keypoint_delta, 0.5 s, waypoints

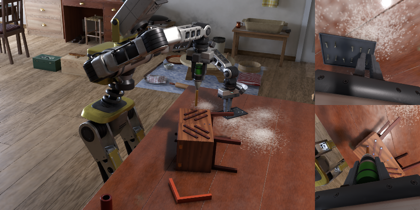R 196 564 1562, 0 100 0, 86 0 -50, 37. L 396 839 1815, 0 100 0, -89 0 -45, 12. Base. Camera 885, 1 41 91, 100 -2 0

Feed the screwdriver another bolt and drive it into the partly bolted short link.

R500506501532499482469499518 L500500500
